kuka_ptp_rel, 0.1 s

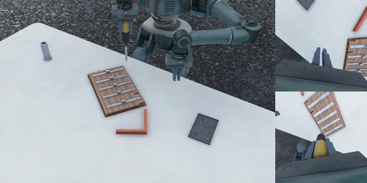R joints 108 21 -84 95 -72 100 46, 420 -40 1048, -1 0 -100, 50 -87 0, 33. L joints 84 53 -85 109 -93 92 86, 437 228 886, 1 0 -100, 50 -86 0, 9. Torso joints 330. Base. Camera 1377 468 1692, -66 -31 -68, -43 90 1

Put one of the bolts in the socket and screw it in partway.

R: PTP_REL {A1 -0.04, A2 0.04, A3 -0.01, A4 -0.03, A5 -0.02, A6 -0.01, A7 -0.08}
R: GRIP(0.3)
L: PTP_REL {A1 0.00, A2 -0.08, A3 -0.02, A4 -0.08, A5 0.00, A6 0.02, A7 0.00}
L: GRIP(9.3)
SET_base({forward 4.1, left 17.1, turn_left -0.45})
